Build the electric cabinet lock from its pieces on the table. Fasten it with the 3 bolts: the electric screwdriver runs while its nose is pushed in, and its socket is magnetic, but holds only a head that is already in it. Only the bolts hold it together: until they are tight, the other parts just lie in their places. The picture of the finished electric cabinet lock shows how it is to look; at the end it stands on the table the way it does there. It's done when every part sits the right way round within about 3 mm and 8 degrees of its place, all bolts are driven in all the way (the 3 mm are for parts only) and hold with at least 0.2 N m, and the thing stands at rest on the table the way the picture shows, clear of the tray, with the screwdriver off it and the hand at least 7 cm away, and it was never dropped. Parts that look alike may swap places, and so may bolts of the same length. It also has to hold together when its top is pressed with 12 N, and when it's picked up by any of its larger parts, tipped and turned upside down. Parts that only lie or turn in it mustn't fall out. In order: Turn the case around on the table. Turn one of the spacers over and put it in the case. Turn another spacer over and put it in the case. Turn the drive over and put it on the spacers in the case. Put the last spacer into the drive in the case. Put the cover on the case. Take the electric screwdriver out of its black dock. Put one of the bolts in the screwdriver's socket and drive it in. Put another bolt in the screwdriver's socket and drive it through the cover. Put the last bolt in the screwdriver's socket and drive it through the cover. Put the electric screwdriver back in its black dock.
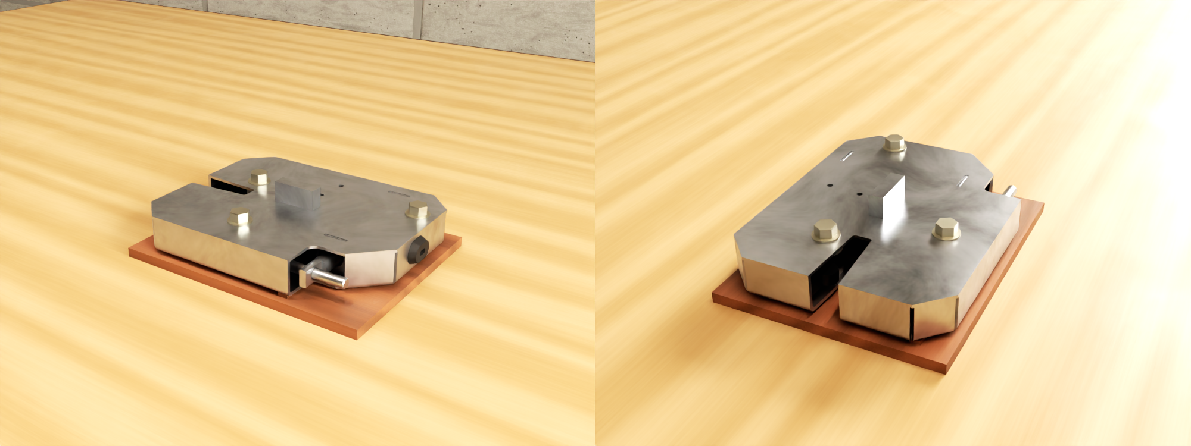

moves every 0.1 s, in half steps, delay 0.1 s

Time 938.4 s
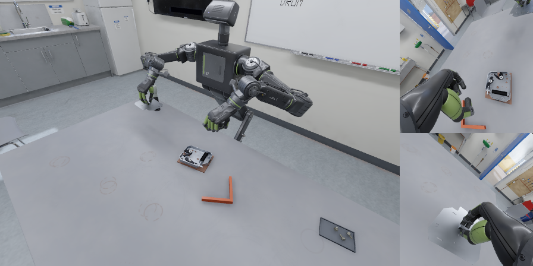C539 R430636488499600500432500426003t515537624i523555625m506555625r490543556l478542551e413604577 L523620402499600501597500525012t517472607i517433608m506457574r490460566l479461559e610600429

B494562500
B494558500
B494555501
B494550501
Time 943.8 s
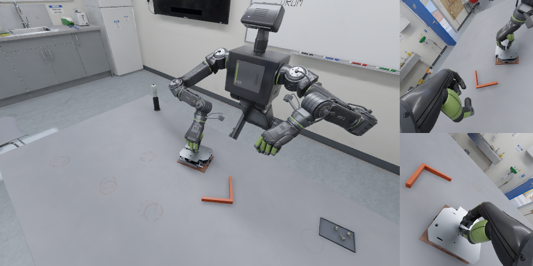C539 R499665420499600497457497410003t515537624i524555625m506555626r490543556l478542551e470622510 L565620373499600501597500526012t517472607i517433608m506457574r490460566l479461559e655600398

hold
hold
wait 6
Ri498491496
hold
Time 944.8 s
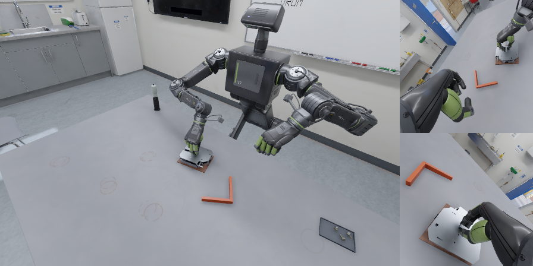C539 R499667420500600497457497410003t515537624i524555625m506555626r490543556l478542551e470623510 L565620373499600501597500526012t517472607i517433608m506457574r490460566l479461559e655600398

hold
Ri498491497
hold
hold
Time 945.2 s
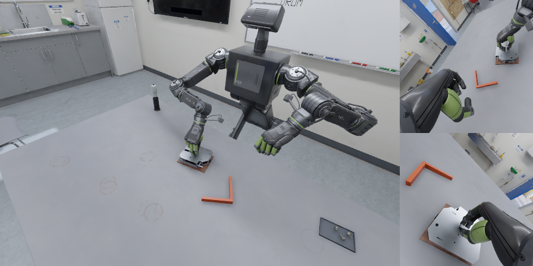C539 R499667420500600497457497410003t515537624i524555625m506555626r490543556l478542551e470623510 L565620373499600501597500526012t517472607i517433608m506457574r490460566l479461559e655600398

hold
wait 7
Ri498491496
hold
hold
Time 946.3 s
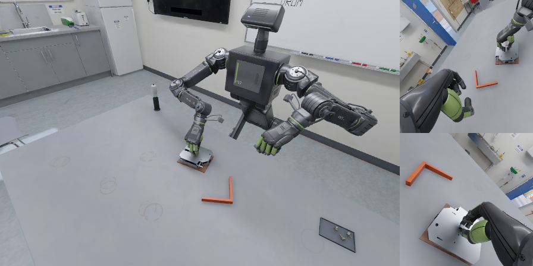C539 R499667420500600497457497410003t515537624i524555625m506555626r490543556l478542551e470623510 L565620373499600501597500526012t517472607i517433608m506457574r490460566l479461559e655600398

hold
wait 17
R500498502t501516494
R500500500t501514495i499493497m499492496
R500502500500498500500t501513496i499493498m499493497
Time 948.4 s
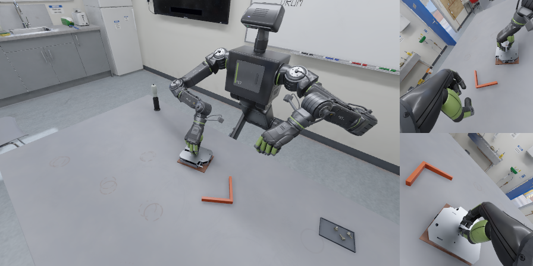C539 R499667420500600497457497410003t515537624i524555625m506555626r490543556l478542551e470623510 L565620373499600501597500526012t517472607i517433608m506457574r490460566l479461559e655600398

R500502500t501512496i499494498
R498502500500498502500t501511496m500494497
R500502500t501511496
R500502502i499495498
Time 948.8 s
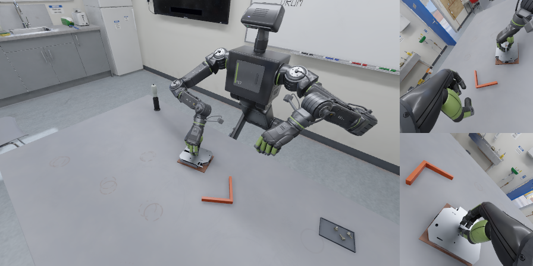C539 R499668419499600497458497409003t515537624i524555625m506555626r490543556l478542551e470623510 L565620373499600501597500526012t517472607i517433608m506457574r490460566l479461559e655600398

R500502502t501510496m500495497
R498502502
Rt501510497
R500498504
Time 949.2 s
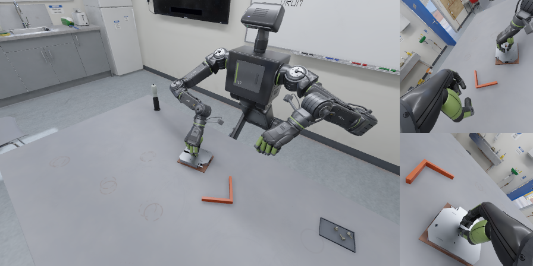C539 R499669419499600497459497409004t515536624i524555625m507555625r490543556l478542551e471624510 L565620373499600501597500526012t517472607i517433608m506457574r490460566l479461559e655600398

Rm499495498
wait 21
Rt501509497m500495498
R500498502500502500500t500508498i499496499m500496498
R500498502500504500500t500507498
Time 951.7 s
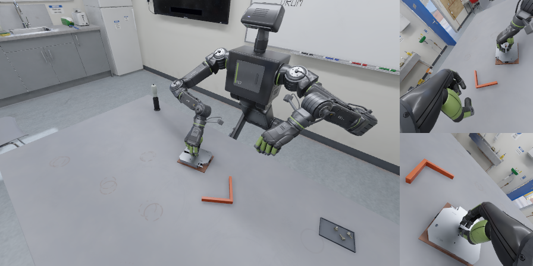C539 R499669419499600497459497409004t515537624i524555625m506555626r490543556l478542551e471624510 L565620373499600501597500526012t517472607i517433608m506457574r490460566l479461559e655600398

Rr500500501
Rm500497498r500499501l500500501
Rt501507498i499497498
Rt501506498i499497499r500499501
Rl501499501
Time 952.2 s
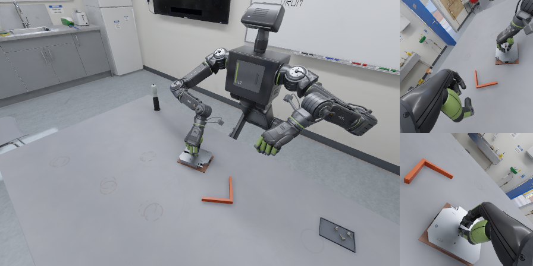C539 R499669419499600497457497410004t515536624i524555625m507556625r490542557l478542552e471624510 L565620373499600501597500526012t517472607i517433608m506457574r490460566l479461559e655600398

Rr500500501
hold
Rm500497499r500500501
hold
hold
Rm499497499l500500501
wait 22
R498498502500504500500
hold
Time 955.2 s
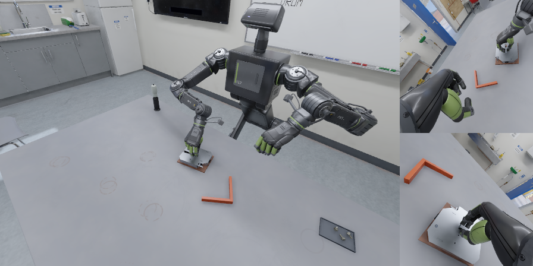C539 R499669419499600497457497410005t515536624i524555625m506556626r490542559l478541553e471624510 L565620373499600501597500526012t517472607i517433608m506457574r490460566l479461559e655600398

R500498502500502500500
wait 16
Rt501506499
hold
hold
hold
hold
hold
Rt501506498
hold
hold
hold
hold
hold
hold
hold
hold
hold
Rt501504499i500498499m500498499
Rt500501500i500499500m500499500
R500494502t500498500i500502500m500502500
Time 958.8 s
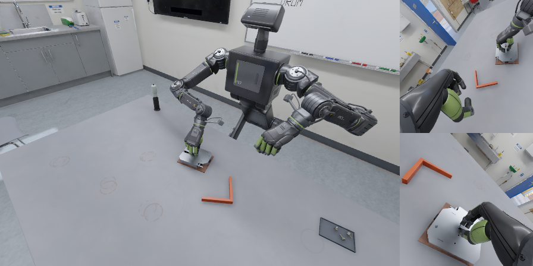C539 R499669419499600497455497411005t515536625i524555625m506556626r490542559l478541553e471624509 L565620373499600501597500526012t517472607i517433608m506457574r490460566l479461559e655600398

R500482504t500496500i500504500m500504500
R500468504t500493500i500508500m500508500r500500501l500500501e492482495
R500458502t500496500i500506500m500506500r500499504l500499503
R500450502r500499505l500499504
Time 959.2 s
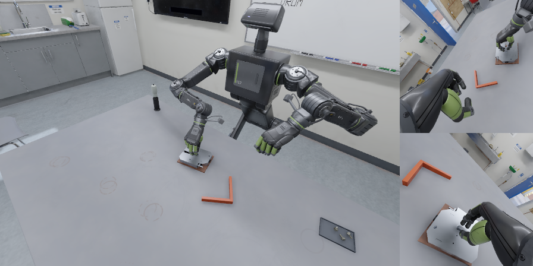C539 R499666419499600497455497411013t515532625i524559625m506560626r490542559l479541554e470622509 L565620373499600501597500526012t517472607i517433608m506457574r490460566l479461559e655600398

R500448504r500499505l500499504
R500456504r500499504
R500476504t500501500l500500502
hold
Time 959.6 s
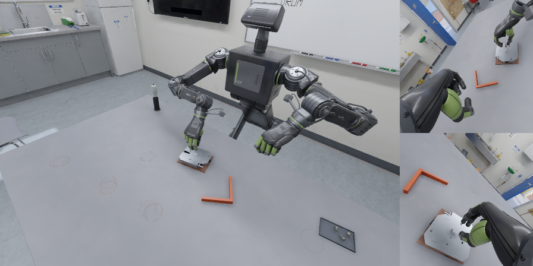C539 R499656419498600497455497411018t515530625i524563625m506563626r490541565l478539558e469618508 L565620373499600501597500526012t517472607i517433608m506457574r490460566l479461559e655600398

R500498502
hold
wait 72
Rt500497500i500504501m500501500
Rt499487502i500516503m500509501r500499508l501499502
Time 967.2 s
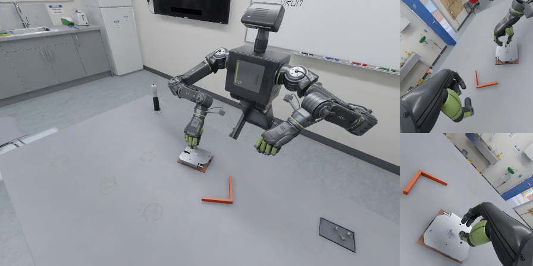C539 R499655419499600497455497411017t515531625i524563625m506563626r490540566l478539559e469618507 L565620373499600501597500526012t517472607i517433608m506457574r490460566l479461559e655600398

Rt499472502i499528502m500524502r499502529l501498520
Rt500464499i498532499m499531502r497531552l498515543
Rt501469496i497527496m498531499r496558546l493550544
Rt501482496i498516496m498521497r498558525l491561524
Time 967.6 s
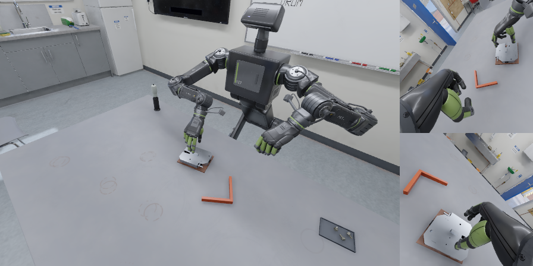C539 R499655419499600497455497411078t515500626i523595627m506590628r488553610l479543593e469618507 L565620373499600501597500526012t517472607i517433608m506457574r490460566l479461559e655600398

Rm499512497r500539504l495544503
Rr501517498l500521493
Rr500508499l501510495
hold
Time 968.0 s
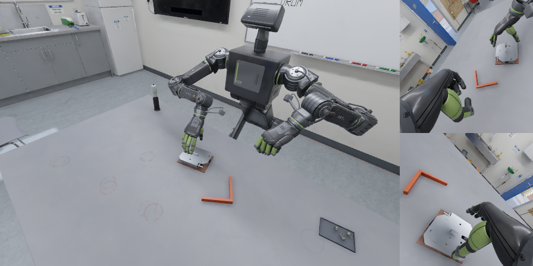C539 R499655419499600497455497411096t515488623i521603625m504606625r487605622l472599605e469618507 L565620373499600501597500526012t517472607i517433608m506457574r490460566l479461559e655600398

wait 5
R498498504
R491500507498502498500e493494509
R485502511497502494500
R478502516495502493500e485490529
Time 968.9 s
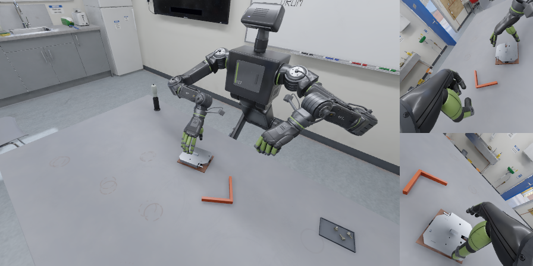C539 R498656420499600497455497411096t515488623i521603625m504607625r487607622l472605602e468617508 L565620373499600501597500526012t517472607i517433608m506457574r490460566l479461559e655600398

R472502521495504491500
R465500525493506489500e479486544
R463500530491506487500e477482552
R458498534489508485500e478478562
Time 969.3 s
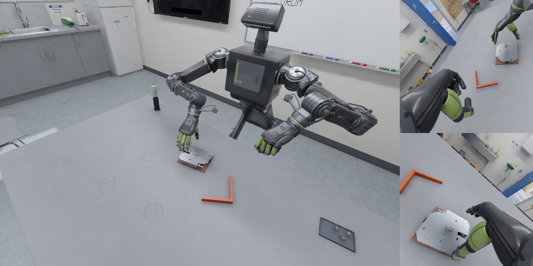C539 R492656423506600493452496412096t515488623i521603625m504607625r487607622l472605602e464615516 L565620373499600501597500526012t517472607i517433608m506457574r490460566l479461559e655600398

R454496539490510483500e481476570
R451492545488510481500e482474579
R450490553486512480500e485472587
R450484557482514478500e491468592
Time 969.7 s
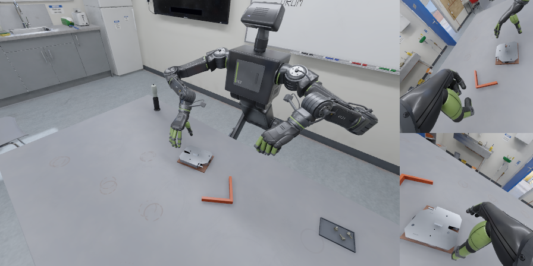C539 R483656431518597484446496416096t515488623i521603625m504607625r487607622l472605602e459610532 L565620373499600501597500526012t517472607i517433608m506457574r490460566l479461559e656600398

R451476561480516476500e498464596
R453470566480518476500e506462599
R455464570478518476500
R456458572476520475500e522456601
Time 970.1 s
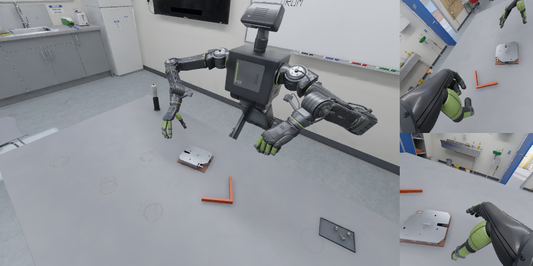C539 R472651443531590468435495424096t515488623i521603625m504607625r487607622l472605602e459602553 L565620373499600501597500526012t517472607i517433608m506457574r490460566l479461559e656600398

R458450574474520475500
R462444575472520475500
R466440577470522477500
R468434577468524479500
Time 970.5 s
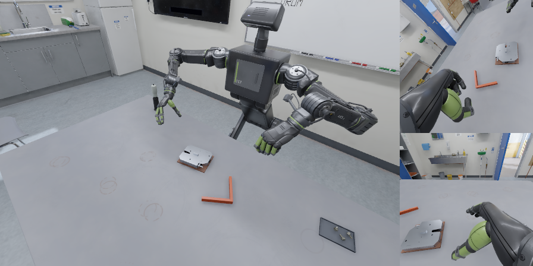C539 R463640458540574446423495436096t515488623i521603625m504607625r487607622l472605602e465593575 L565620373499600501597500526012t517472607i517433608m506457574r490460566l479461559e656599398

R472430576468522481500e560458581
R476428574468522483500
R480426574467522485500
R482426573467520487500
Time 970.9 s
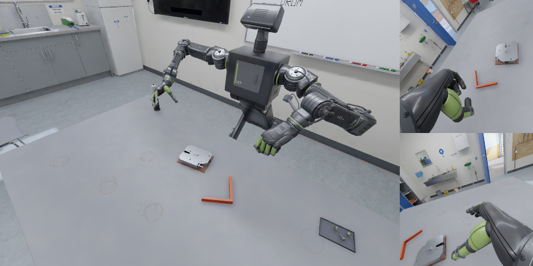C539 R456624474538553424412494453096t515488623i521603625m504607625r487607622l472605602e478583593 L565620373500600501597500526012t517472607i517433608m506457574r490460566l479461559e655601398

R485430569469520489500e569470549
R489434565471518491500e566470541
R492438561473516493500
R496442554474514495500
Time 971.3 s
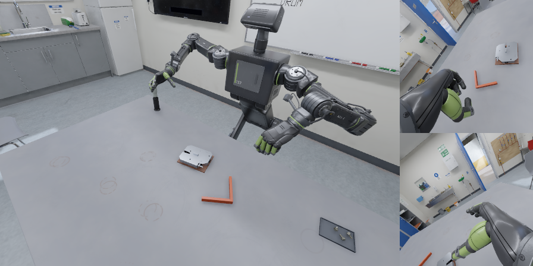C539 R452608489528530409405493468096t515488623i521603625m504607625r487607622l472605602e493576605 L565620373499600501597500526012t517472607i517433608m506457574r490460566l479461559e655600398

R497450550476512496500
R497456544478510496500
R500464534484510498500
R501472526488508499500e527490509
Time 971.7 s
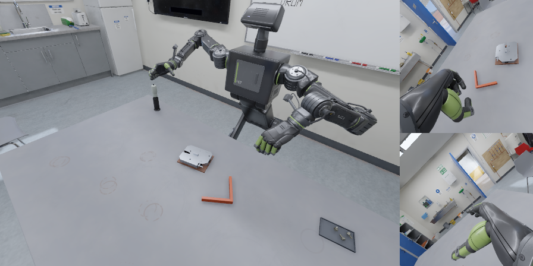C539 R450596500520512403403491479096t515488623i521603625m504607625r487607622l472605602e505572610 L565620373499600501597500526012t517472607i517433608m506457574r490460566l479461559e655600398

R500480518490504499500
R499490508
hold
R500498500500500502500
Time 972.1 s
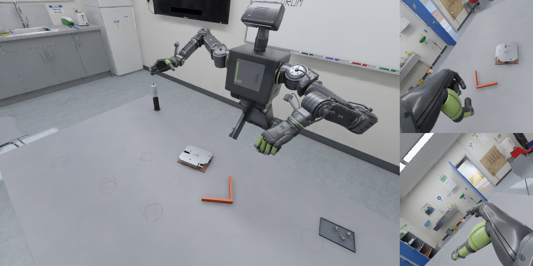C539 R450591504516505401402491484096t515488623i521603625m504607625r487607622l472605602e509570612 L565620373499600501597500526012t517472607i517433608m506457574r490460566l479461559e656599398

hold
hold
hold
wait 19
R490502515
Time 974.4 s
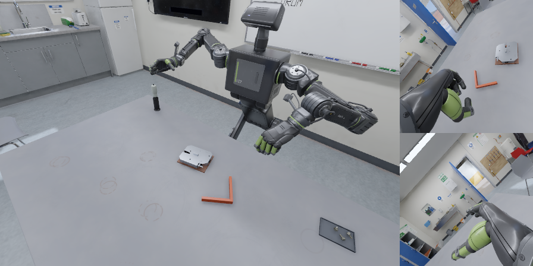C539 R450591504516505401402490484096t515488623i521603625m504607625r487607622l472605602e510570612 L565620373499600501597500526012t517472607i517433608m506457574r490460566l479461559e656599398

R478506534498498500500
R466510557496496498500
R456514574496496498500
R453518582496494500500
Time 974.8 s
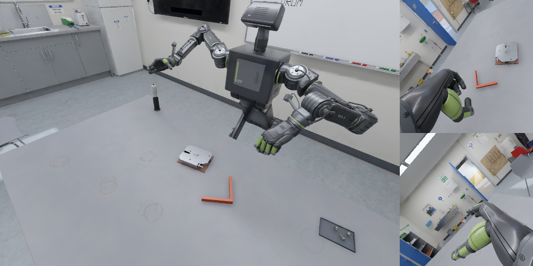C539 R445593514518503402402491482096t515488623i521603625m504607625r487607622l472604602e509564610 L565620373499600501597500526012t517472607i517433608m506457574r490460566l479461559e656599398

R451520583496494500500
R449520581496494498500
R449520581494494497500
R452524579494494499500e467526491
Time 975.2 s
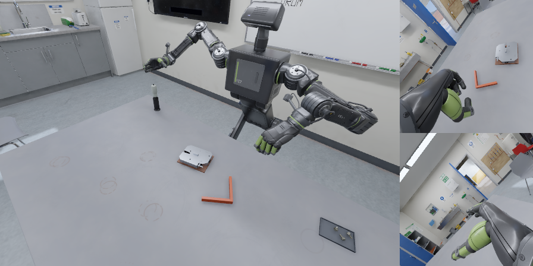C539 R434597532522500402403491478096t515488623i521603625m504607625r487607622l472604602e505561607 L565620373499600501597500526012t517472607i517433608m506457574r490460566l479461559e656599398

R456532574496496500500
R462548560496496500500
R467564549494494499500
R477584530494494497500
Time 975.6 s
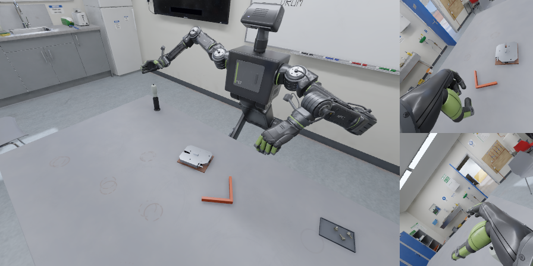C539 R424606547526497403404490474096t515488623i521603625m504607625r487607622l472604602e496567605 L565619373499600501597501526012t517472607i517433608m506457574r490460566l479461559e655600398

R487596513496494498500
R494598503496496500500
R498598500496496500500
R500582500496496500500
